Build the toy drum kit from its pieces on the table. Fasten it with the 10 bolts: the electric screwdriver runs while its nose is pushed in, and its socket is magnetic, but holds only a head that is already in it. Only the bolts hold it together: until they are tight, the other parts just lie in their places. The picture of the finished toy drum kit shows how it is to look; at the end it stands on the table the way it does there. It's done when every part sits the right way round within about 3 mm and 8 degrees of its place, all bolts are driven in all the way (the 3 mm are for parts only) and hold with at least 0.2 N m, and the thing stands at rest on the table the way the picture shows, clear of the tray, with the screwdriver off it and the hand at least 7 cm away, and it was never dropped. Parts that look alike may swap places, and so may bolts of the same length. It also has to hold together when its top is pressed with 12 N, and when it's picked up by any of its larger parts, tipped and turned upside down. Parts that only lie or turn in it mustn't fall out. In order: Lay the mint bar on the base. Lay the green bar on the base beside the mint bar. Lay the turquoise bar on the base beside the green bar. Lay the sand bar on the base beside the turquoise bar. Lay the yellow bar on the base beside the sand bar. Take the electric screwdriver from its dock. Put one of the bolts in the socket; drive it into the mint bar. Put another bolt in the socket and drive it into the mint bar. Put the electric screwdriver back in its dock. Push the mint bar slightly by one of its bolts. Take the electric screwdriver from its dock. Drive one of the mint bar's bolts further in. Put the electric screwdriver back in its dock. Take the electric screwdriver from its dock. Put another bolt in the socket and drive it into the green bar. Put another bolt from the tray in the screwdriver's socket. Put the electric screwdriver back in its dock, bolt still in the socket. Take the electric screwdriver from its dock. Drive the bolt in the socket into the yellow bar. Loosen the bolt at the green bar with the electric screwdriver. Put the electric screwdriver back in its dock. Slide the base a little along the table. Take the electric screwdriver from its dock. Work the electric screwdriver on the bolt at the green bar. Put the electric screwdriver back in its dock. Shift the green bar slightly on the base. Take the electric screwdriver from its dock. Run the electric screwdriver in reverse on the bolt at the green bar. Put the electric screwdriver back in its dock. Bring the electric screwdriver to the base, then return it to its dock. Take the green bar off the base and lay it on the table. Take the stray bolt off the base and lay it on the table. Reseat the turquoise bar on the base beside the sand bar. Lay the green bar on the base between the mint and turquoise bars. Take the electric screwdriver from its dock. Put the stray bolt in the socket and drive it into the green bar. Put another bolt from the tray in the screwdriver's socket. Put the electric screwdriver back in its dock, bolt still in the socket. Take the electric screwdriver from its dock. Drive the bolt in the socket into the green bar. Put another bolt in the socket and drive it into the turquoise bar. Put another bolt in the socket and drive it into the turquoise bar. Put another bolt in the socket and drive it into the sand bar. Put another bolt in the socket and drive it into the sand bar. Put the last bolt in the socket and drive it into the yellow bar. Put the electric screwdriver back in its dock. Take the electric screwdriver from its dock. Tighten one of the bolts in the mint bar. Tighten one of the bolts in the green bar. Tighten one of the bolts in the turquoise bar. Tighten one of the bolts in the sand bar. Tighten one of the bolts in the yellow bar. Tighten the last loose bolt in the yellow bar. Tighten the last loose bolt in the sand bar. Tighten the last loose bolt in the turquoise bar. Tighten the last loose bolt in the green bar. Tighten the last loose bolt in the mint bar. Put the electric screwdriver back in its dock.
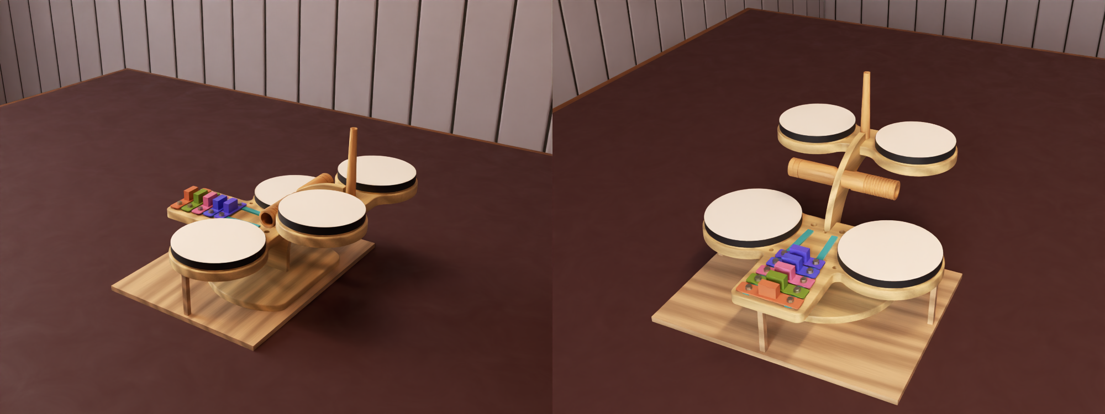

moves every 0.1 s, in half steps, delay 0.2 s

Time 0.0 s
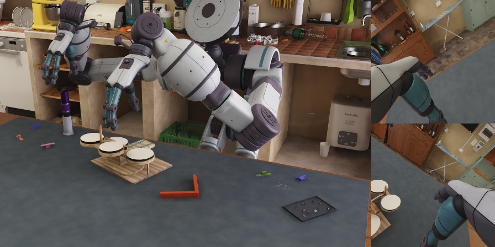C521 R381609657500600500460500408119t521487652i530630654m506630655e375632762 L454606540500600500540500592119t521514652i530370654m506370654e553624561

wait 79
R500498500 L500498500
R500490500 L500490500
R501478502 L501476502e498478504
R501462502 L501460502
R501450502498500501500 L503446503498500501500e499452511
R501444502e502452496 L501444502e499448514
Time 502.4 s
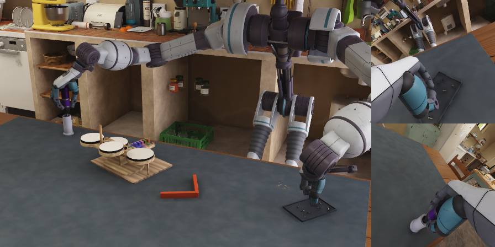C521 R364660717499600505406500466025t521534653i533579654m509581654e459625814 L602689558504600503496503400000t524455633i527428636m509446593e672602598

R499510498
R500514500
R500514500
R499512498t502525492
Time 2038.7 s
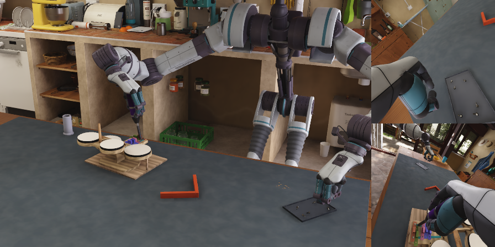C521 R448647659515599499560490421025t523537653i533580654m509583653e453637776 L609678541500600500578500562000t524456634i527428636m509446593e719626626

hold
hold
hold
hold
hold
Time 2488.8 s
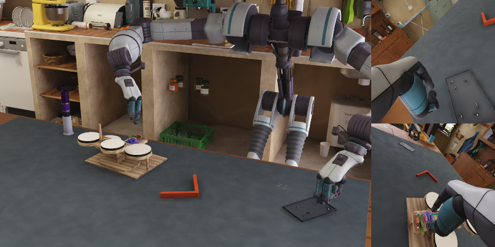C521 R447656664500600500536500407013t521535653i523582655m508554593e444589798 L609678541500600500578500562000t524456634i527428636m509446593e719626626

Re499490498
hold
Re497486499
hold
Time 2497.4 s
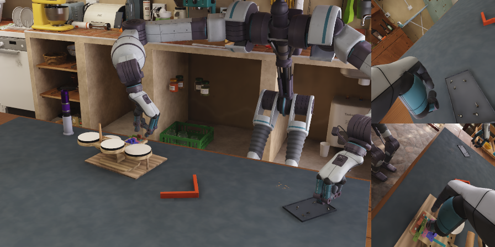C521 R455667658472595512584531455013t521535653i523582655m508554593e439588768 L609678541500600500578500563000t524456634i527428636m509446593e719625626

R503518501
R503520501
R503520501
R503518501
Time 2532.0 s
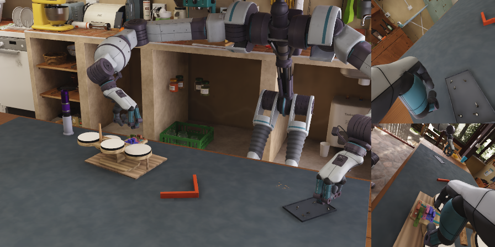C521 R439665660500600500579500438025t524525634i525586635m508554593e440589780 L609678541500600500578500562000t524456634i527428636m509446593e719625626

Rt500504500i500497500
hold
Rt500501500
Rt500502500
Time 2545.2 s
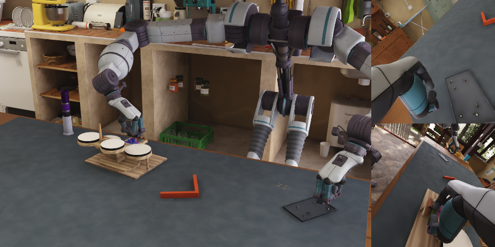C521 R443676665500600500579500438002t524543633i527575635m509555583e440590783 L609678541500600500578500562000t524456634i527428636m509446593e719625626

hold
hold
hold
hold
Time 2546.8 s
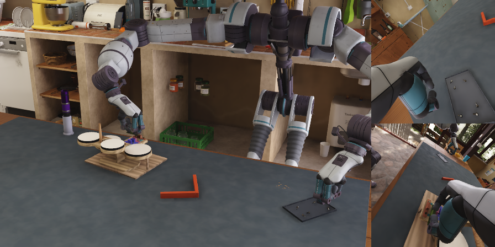C521 R443673664500600500579500438002t524543633i527575635m509555583e440590783 L609678541500600500578500562000t524456634i527428636m509446593e719625626

R540490470
R549492462
R557494460
R564496458e495500465
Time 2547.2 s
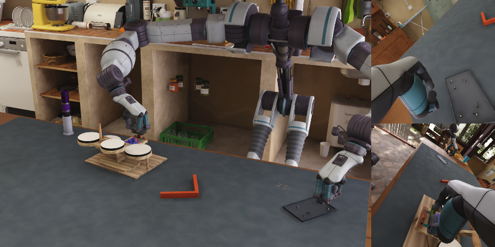C521 R451671659500600500579500438002t524543633i527575635m509555583e440591779 L609678541500600500578500563000t524456634i527428636m509446593e719625626

R566498459
R568498458
R570502461
R570510466
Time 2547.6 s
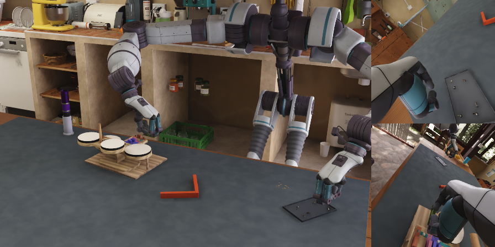C521 R465670650500600500579500438002t524543633i527575635m509555583e439591771 L609678541500600500578500563000t524456634i527428636m509446593e719626626

R572518467e499508461
R571526470
R569530474
R567534479
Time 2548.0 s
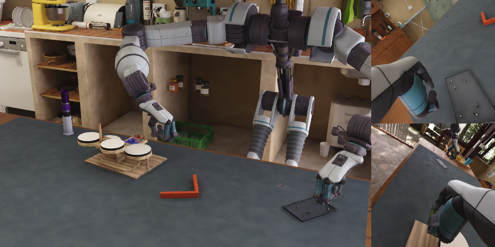C521 R480674643500600500579500438002t524543633i527575635m509555583e439594763 L609678541500600500578500563000t524456634i527428636m509446593e719626626

R563534480
R555536482e504514465
R543540485
R530538491
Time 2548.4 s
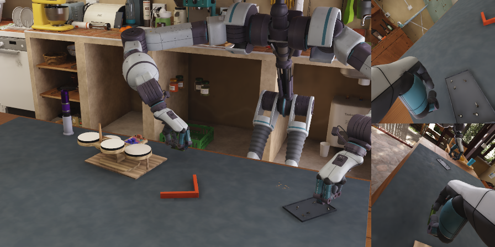C521 R494682638500600500579500438002t524543633i527575635m509555583e439597755 L609678541500600500578500563000t524456634i527428636m509446593e719626626

R518536496
R508528497
R503522501
R501516502
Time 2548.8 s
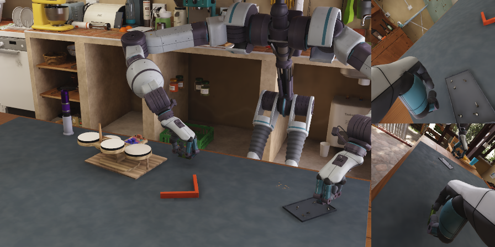C521 R498689637500600500579500438002t524543633i527575635m509555583e440601751 L609678541500600500578500562000t524456634i527428636m509446593e719626626

R500508500
hold
hold
hold
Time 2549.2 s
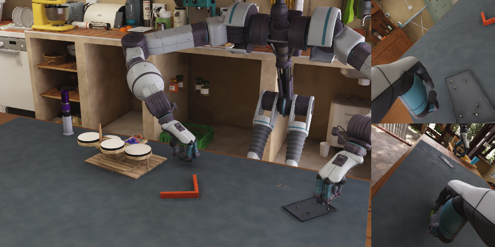C521 R498691637500600500579500438002t524543633i527575635m509555583e440602751 L609678541500600500578500562000t524456634i527428636m509446593e719626626

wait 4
R500502500t499502499
hold
R500506500t500502499
R500510500
R500514500
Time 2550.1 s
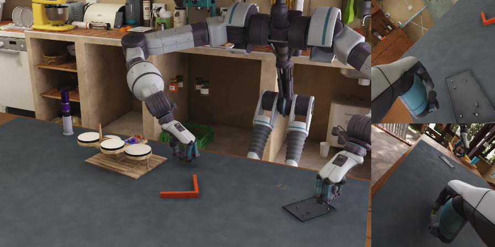C521 R498692637500600500579500438002t524543633i527575635m509555583e440602751 L609678541500600500578500563000t524456634i527428636m509446593e719626626

R498516501
R498514501
R501510502
hold
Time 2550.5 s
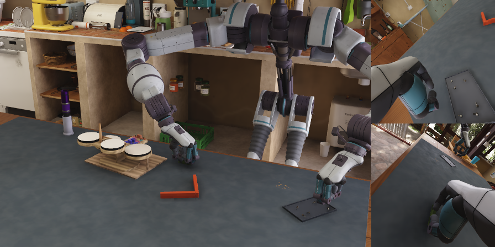C521 R497694637500600500579500438002t524543633i527575635m509555583e441603751 L609678541500600500578500563000t524456634i527428636m509446593e719626626

hold
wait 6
R500502500
hold
R499502498
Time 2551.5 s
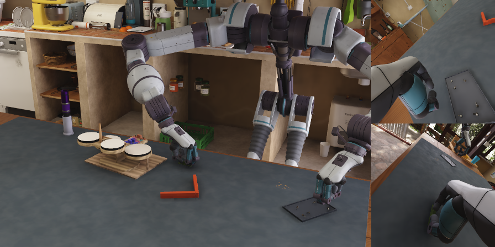C521 R497695637500600500579500438002t524543633i527575635m509555583e441604751 L609678541500600500578500562000t524456634i527428636m509446593e719626626

R499502498e500494496
hold
hold
hold
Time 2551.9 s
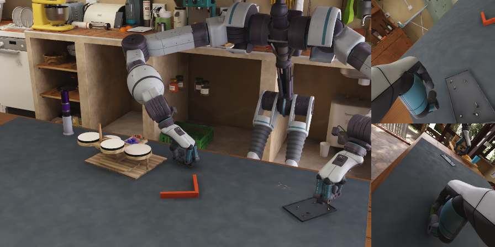C521 R497695637500600500579500438002t524543633i527575635m509555583e441603750 L609678541500600500578500563000t524456634i527428636m509446593e719626626

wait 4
R499502503
R499504503
hold
hold
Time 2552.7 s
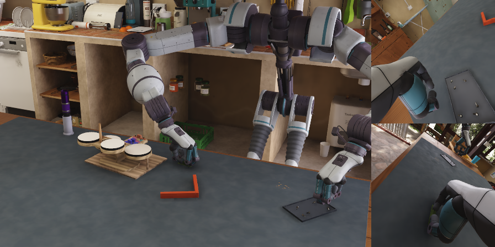C521 R497695637500600500579500438002t524543633i527575635m509555583e441603751 L609678541500600500578500562000t524456634i527428636m509446593e719626626

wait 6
Rt500501500i500499500
Rt500499500i500501500
R503500501
Ri500501500
Rt500498500i500502500
Rt500498500
Rt500495500i499504500m500499503
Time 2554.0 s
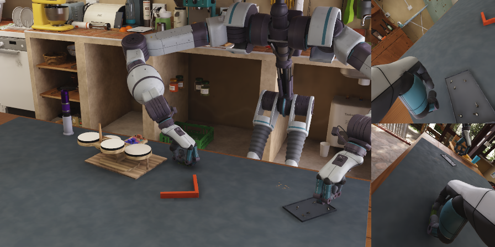C521 R498696637500600500579500438004t524541633i527576635m509555583e441603751 L609678541500600500578500562000t524456634i527428636m509446593e719626626

Rm500499506
Rm500500507
Rm500500506
hold
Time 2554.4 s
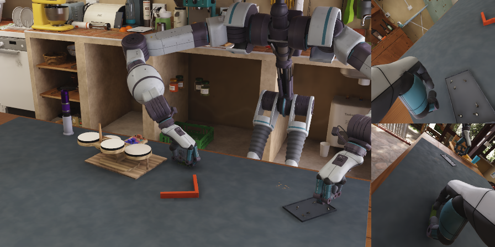C521 R498696637500600500579500438010t523537633i526580635m509554589e441603751 L609678541500600500578500562000t524456634i527428636m509446593e719626626

hold
Rm500500501
R500498500t501499500
hold
R499498498t500499501
R499498498
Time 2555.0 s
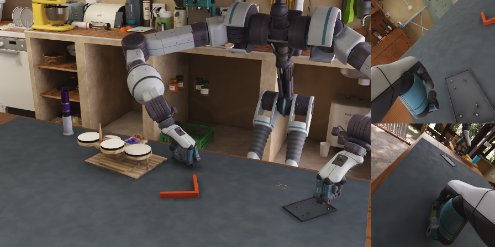C521 R498695637500600500579500438011t524536633i526580635m509554593e441603751 L609678541500600500578500562000t524456634i527428636m509446593e719626626

R500494500
R500488500
R500480500
R500472496
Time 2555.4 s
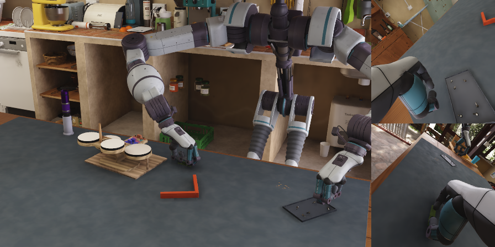C521 R498694637500600500579500438012t524535634i526580635m509554593e441602751 L609678541500600500578500563000t524456634i527428636m509446593e719626626

R494466490
R489464483
R486466478
R489472479
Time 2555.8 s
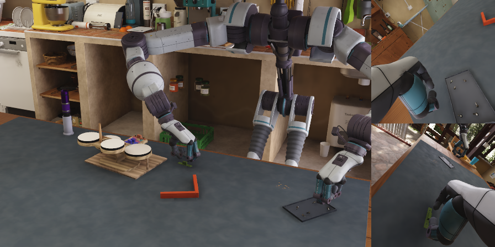C521 R496687635500600500579500438012t524535634i526580635m509554593e440601751 L609678541500600500578500562000t524456634i527428636m509446593e719626626

R491482485
R493490493
hold
R499498498
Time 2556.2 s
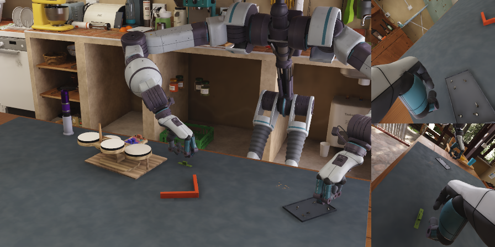C521 R494683632500600500579500438012t524535634i526580635m509554593e440600749 L609678541500600500578500563000t524456634i527428636m509446593e719626626

Re500492496
hold
R500500500
hold
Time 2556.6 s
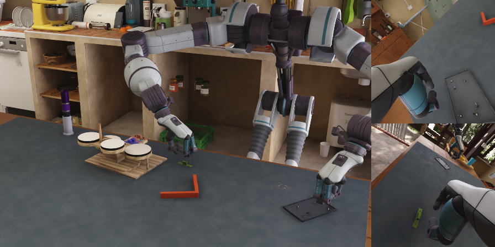C521 R494683632500600500579500438012t524535634i526580635m509554593e440598748 L609678541500600500578500563000t524456634i527428636m509446593e719626626

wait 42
Rt500500501i499502503
Rt501493509i498512513
Rt501474519i496529519
Rt500462517i497540513
